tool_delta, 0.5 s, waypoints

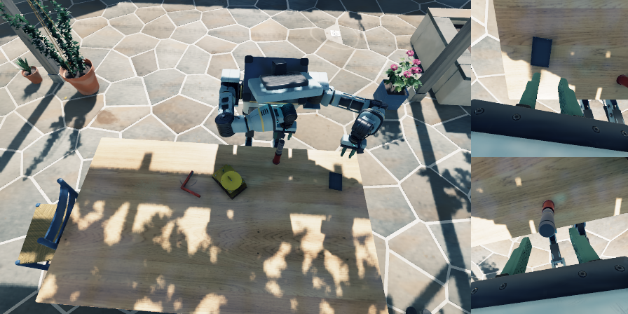R 262 1149 793, 1 100 1, -100 1 8, 62. L 591 1149 681, -1 99 -14, -96 3 29, 30. Base. Camera 2187, 0 86 50, 100 0 0

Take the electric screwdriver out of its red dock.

R497497506499500498500 L501500499500500500500 B500500500
